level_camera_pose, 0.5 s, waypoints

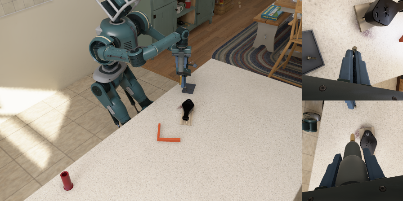R 145 909 1527, -1 100 0, 99 1 -13, 38. L 172 1122 1614, -5 74 -68, -63 -55 -55, 3. Base. Camera 1199, -2 61 79, 100 4 0
R536727632499600500599501487038 L543781653495574432437445445003 B500500500

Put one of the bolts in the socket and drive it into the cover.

R536729633499600500599501487028 L540779647498560420415457470000
